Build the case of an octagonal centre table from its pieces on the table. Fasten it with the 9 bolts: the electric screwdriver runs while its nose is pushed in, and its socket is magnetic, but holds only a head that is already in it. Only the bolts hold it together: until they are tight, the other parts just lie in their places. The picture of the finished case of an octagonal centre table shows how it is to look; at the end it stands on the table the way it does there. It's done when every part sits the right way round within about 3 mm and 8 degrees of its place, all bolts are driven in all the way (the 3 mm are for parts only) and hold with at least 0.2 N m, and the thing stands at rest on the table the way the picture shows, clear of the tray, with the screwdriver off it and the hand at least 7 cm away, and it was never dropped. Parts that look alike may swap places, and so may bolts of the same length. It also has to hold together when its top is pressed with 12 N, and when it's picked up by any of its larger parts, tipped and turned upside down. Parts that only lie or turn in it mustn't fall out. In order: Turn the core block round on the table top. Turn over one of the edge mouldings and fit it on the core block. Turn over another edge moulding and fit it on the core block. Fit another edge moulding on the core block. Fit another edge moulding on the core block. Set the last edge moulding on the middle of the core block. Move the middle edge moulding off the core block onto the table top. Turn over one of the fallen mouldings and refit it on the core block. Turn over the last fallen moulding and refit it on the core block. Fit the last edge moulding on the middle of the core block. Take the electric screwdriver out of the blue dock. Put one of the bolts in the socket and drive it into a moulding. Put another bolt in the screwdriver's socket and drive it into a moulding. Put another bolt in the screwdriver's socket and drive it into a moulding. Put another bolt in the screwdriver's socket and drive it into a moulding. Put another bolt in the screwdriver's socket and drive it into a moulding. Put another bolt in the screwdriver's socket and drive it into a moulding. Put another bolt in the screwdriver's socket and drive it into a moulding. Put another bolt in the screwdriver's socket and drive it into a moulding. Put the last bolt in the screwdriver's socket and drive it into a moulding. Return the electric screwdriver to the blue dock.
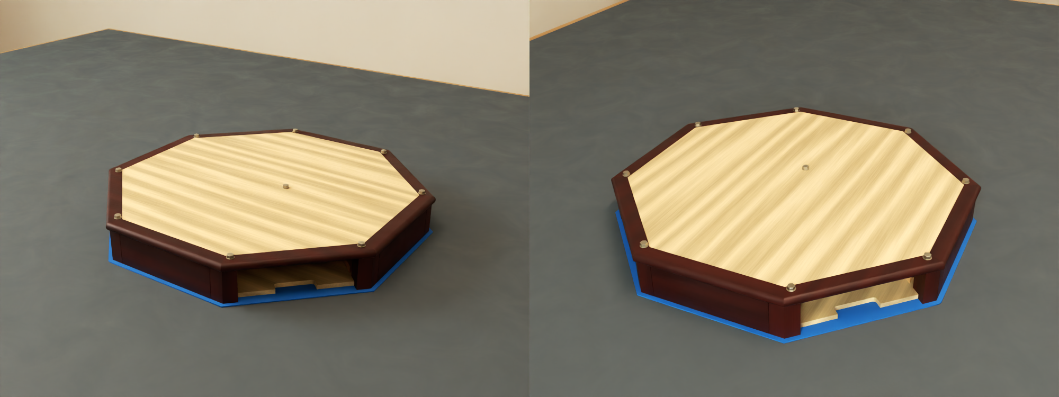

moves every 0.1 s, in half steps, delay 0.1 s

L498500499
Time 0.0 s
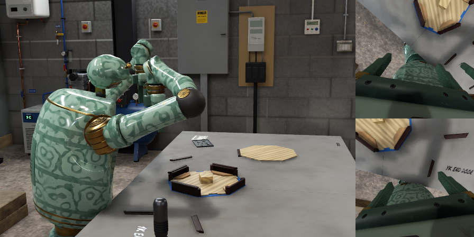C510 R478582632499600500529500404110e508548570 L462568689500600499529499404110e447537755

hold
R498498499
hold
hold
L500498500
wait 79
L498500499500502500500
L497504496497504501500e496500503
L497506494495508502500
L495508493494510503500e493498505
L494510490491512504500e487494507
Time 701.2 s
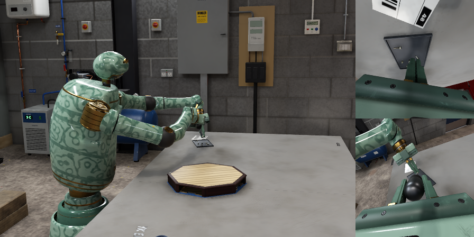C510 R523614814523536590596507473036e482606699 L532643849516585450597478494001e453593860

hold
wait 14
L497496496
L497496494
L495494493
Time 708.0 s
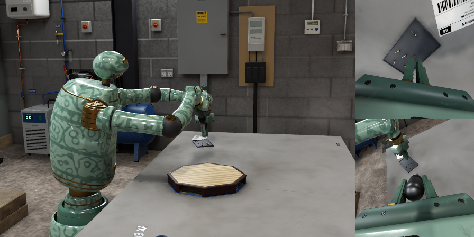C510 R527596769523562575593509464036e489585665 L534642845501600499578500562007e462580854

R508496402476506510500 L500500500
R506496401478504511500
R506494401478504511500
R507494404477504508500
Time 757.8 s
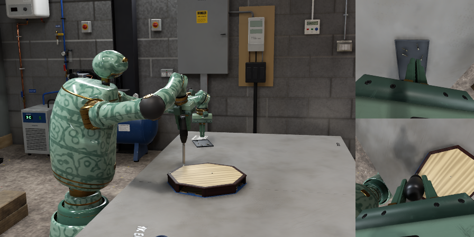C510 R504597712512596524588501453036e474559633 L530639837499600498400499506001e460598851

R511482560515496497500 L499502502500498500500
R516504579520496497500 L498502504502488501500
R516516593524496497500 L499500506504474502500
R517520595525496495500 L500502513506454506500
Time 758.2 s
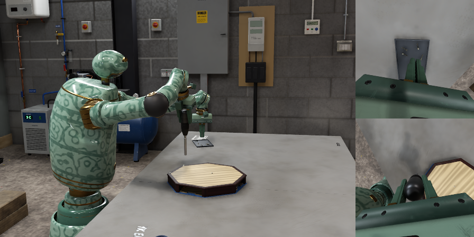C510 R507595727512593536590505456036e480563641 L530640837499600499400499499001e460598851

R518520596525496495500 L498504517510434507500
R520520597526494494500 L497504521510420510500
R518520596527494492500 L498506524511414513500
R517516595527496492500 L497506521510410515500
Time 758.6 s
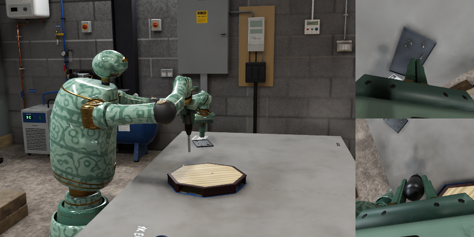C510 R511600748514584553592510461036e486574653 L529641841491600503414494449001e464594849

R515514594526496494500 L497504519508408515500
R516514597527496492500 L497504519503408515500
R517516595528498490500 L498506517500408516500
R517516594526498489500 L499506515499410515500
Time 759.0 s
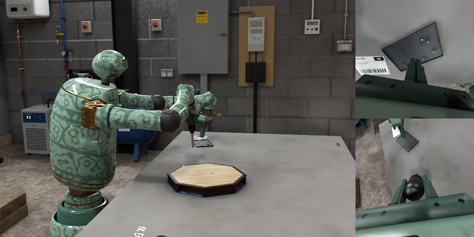C510 R515604769516571568593512466036e489585665 L529642846478598495468488406001e470589843

R517516594525496491500 L500506513496410516500
R516516588524498490500 L501506514492410514500e526488469
R516516584525500488500 L502504513492414511500e523488469
R514512578522500489500 L502502513491422509500
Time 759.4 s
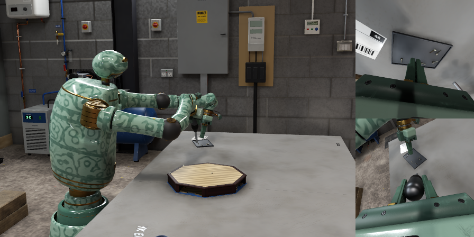C510 R519609789519557580595512470036e488596680 L530644849477594474537484408001e475586836

R510508574520498488500 L501500510490428506500e499496502
R509510571519498490500 L507504513488428505500e479514530
R511512572518500492500 L510506515486420504500e448548567
R510512562515500492500 L510502515486420501500
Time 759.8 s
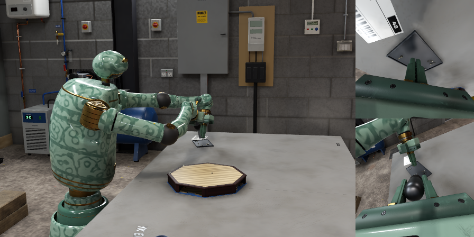C510 R522612806521543588596509472036e484602693 L531645851492590456581481445001e470590842

R505506541511500492500 L504492509487432500500
R502502522507502495500 L500488496489448499500
L500486487494468499500
R497498501 L498486483496486500500
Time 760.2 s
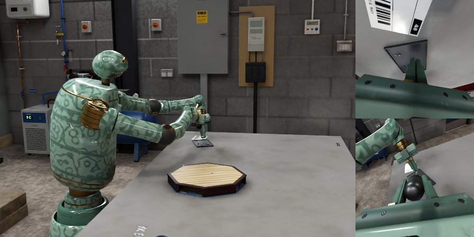C510 R524614814523536590596507472036e482604699 L533643852514586451597479491001e457599854

L495488484
L495494488
L496496495500500500500
hold
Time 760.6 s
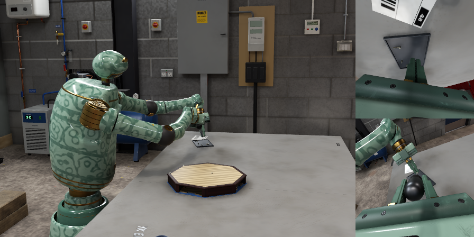C510 R524614814523536590596507472036e482604699 L532642850515585450597479493001e455599856

L498498499
hold
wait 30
L497498496
L498496492
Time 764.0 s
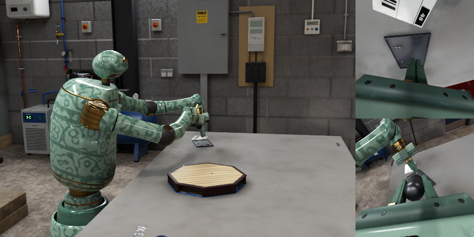C510 R524614814523536590596507472036e482604699 L532642850515585450597479493001e454600856

L497496489
L493496487
L493494487
L497492489
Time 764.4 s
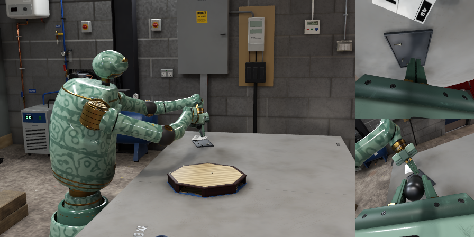C510 R524614814523536590596507472036e482604699 L531641847515585450597479494001e453600857

L498492492
L496490491
L495488488498500499500
L496488486
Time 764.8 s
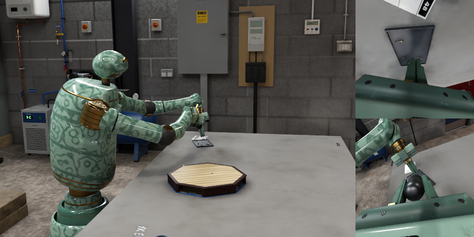C510 R524613814523536590596508472036e482604698 L531640846515586451598479494001e452600858

L498490487
L498490487
L498490487
hold
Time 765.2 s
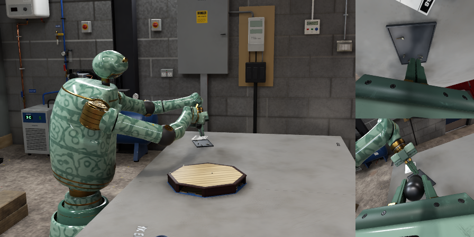C510 R524613814523536590596508473036e482604698 L530639845516586451598479494001e451600858

R500502504501500498500 L499494493
hold
L500498496
L500500500
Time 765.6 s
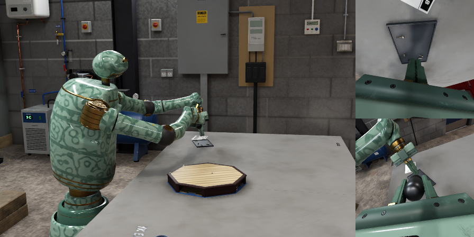C510 R524613814523536590596507473036e482604698 L530639845515586451598479494002e451600858

L502500501
L502500501
hold
hold
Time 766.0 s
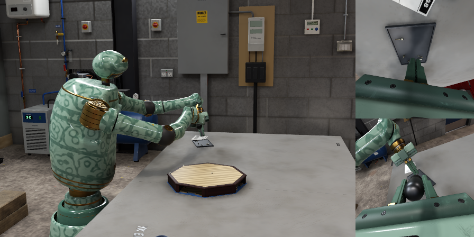C510 R524614814523536590596507473036e482604699 L531640846516585450597479494001e452600858

hold
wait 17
L499500497500500500514
L499500497500500500513
hold
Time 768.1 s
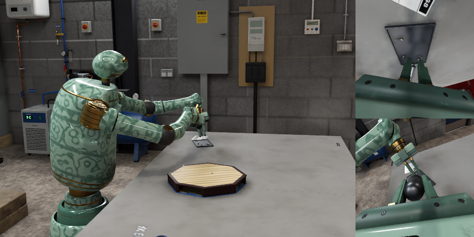C510 R524614814523536590596507473036e482604699 L531641845516585450598479494014e452600857

R498496499
L497496501
L497492505
R500492496 L496484512500502500500
R500482491 L496478516500508500500
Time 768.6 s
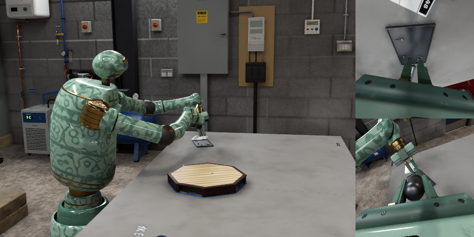C510 R524613814523536590596507473036e482604699 L530639847515585450598479493014e452599858

R501468482 L495474513503518499500
R501450469 L492478507507536499500
R502438454499500502500 L490486497513554500500
R503438440495500504500 L491494484516570500500
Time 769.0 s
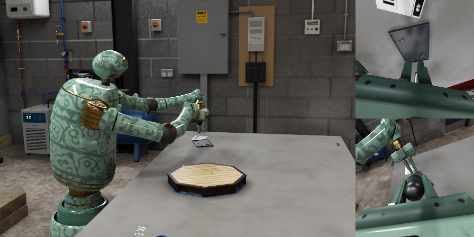C510 R524604808523537590596508472036e485600693 L529635848503588452592479468014e459595854

R505446428488502505500e523452440 L490500476518582496500
R506464417479502509500 L492500473519586494500
R507478408473504513500 L492498473518588492500
R510486403469504515500 L495498475515586490500e515492485
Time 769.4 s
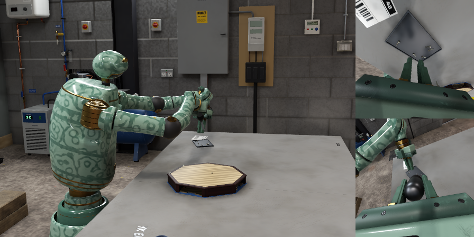C510 R526596790522551583595510469036e489589679 L528635843482594470553484417014e467593846

R509490400467504514500 L497500476514586487500
R509490400466506513500 L499500477512586486500e499498502
R508490397466506513500 L500500475509588484496
R508490397468506512500 L500500475505586482500e488510509
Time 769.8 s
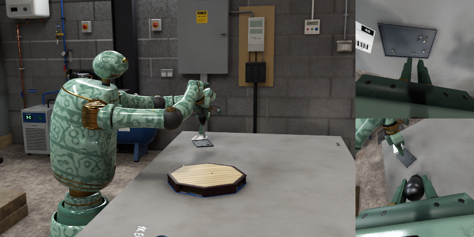C510 R528595768518573566592511463036e490577669 L528636838480598493488490401010e467593846

R510490398469506511500 L502500471501586482500
R507488395470504509500 L505500471498586483500
R505490394470504509500 L505502471495582484500
R508488393471504507500 L504508472495574484500
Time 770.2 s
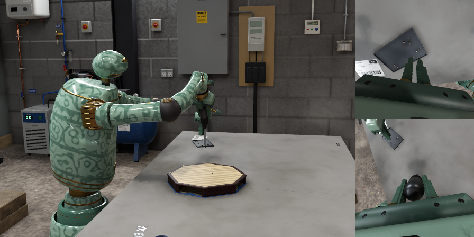C510 R530593745514587547590508458036e488567659 L529636831492600502430496429010e464598847

R508488397472504505500 L503516479495558488500
R509492400473504504500 L501522485495540493500
R509500416478504504500 L499522490497524496500
R507510438483502502500 L498518495499510497500
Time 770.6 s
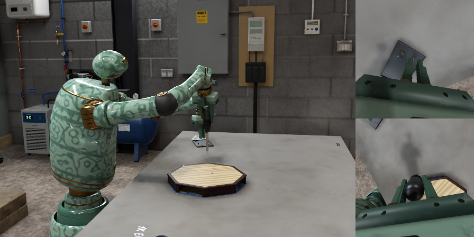C510 R532592725512595529589503454036e485562652 L529641828499600500410499456010e462605846

R503514461488500501500 L498510499
R502514480
R499508493
R498502499
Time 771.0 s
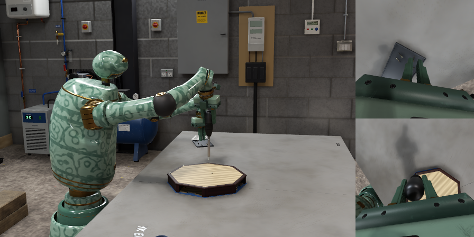C510 R533596719512596524589501454036e484562650 L529642828500600500410500456010e462606846

hold
hold
L500500500
hold
L498498499
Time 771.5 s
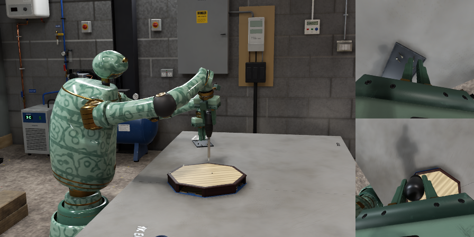C510 R533596720512596524589501454036e484563650 L529642828500600500410500456010e462606846

hold
hold
hold
hold
hold
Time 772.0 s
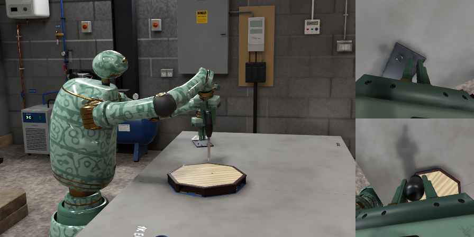C510 R533596720512596524589501454036e484563650 L529642828500600500410500456010e462606846

hold
hold
hold
hold
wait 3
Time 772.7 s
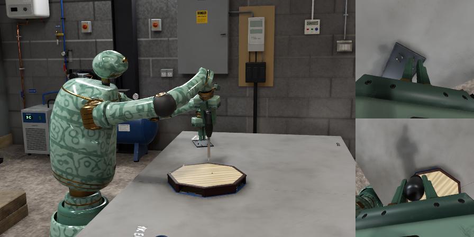C510 R533596720512596524589501454036e484563650 L529642828500600500410500456010e462606846

hold
hold
hold
hold
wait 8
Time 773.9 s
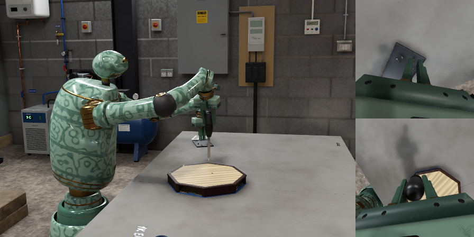C510 R533596720512596524589501454036e484563650 L529642828500600500410500456010e462606846

hold
hold
hold
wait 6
R497500496 L496504503500502500500
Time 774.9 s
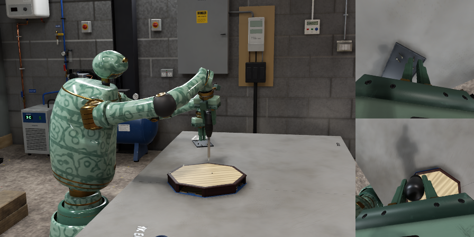C510 R533596720512596524589501454036e484563650 L529642828500600500410500456010e462606846

R497504494 L497510505
R497506494 L495518509500504500500
R498506495 L495522509500506500500
R499504497 L495520509
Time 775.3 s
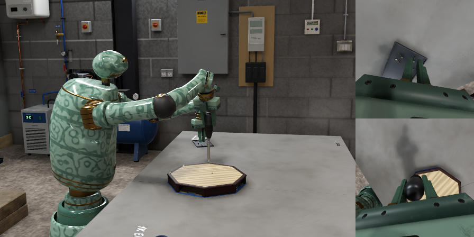C510 R533598718512596525589501454036e484564649 L529647830500600500409500459010e460608846

R499502497 L497516505500502500500
R498500499 L496514503500502500500
L497512501
L500510500
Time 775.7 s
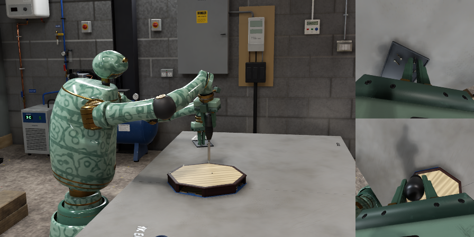C510 R533599718512596525589501454036e484564649 L528650830500600500408500460010e459610846

L500506500
L498502499
hold
hold
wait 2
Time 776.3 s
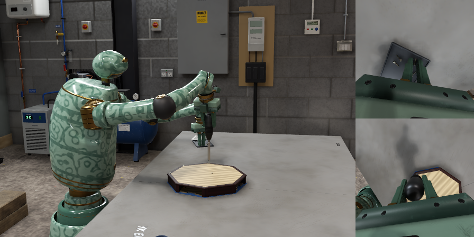C510 R533599718512596524589501454036e484564649 L529651830500600500408500460011e459610845

hold
R496498498
hold
R497500501
R497500501
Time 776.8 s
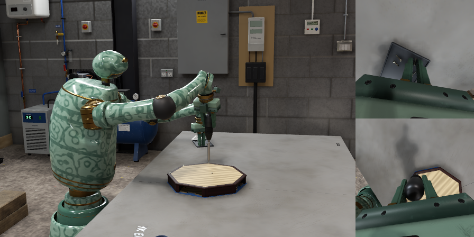C510 R532599718512596524589501454036e484564648 L528651830500600500408500460011e459610845

R497502501
R498504499
R498498499
R500498500
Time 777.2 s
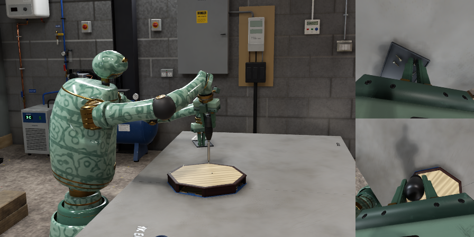C510 R532599718512596525589501454036e484564648 L528651830500600500408500460011e459610845

hold
hold
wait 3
R499500502
R501498503
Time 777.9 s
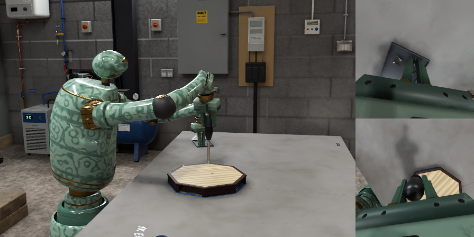C510 R532599718512596524589501454036e484564649 L528651830500600500408500460011e459610845

R501494503500500500500
R500494500
R496494498
hold
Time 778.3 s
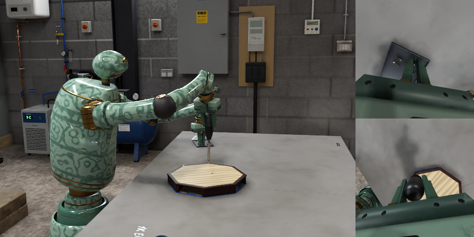C510 R532599718512596524589501454036e484564649 L528651830500600500408500460010e459610845

hold
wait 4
R498498499
R498500499
hold
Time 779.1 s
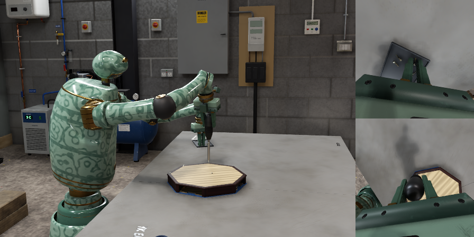C510 R532599718512596524589501454036e484564649 L528651830500600500408500460010e459610845

R498500499
hold
R498502499
R496504500
R498496499
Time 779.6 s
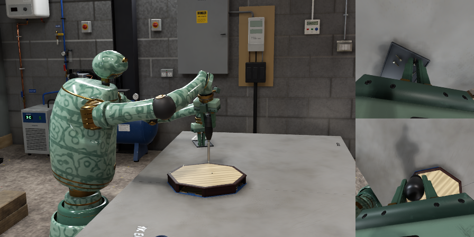C510 R532599718512596524589500454036e484565648 L528651830500600500408500460011e459610845

R498496499
hold
hold
hold
hold
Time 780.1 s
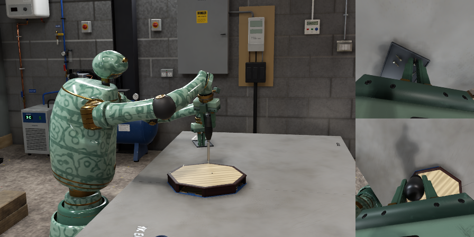C510 R532599718512596524589501454036e484564648 L528651830500600500408500460010e459610845

hold
R496496500
R496494500
R499492502
R503488504
R502486505
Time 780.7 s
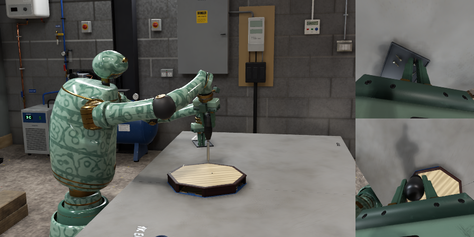C510 R532598718511596524589501454036e484564649 L528651830500600500408500460010e459610845

R502488505
R503492504
R501494503
hold
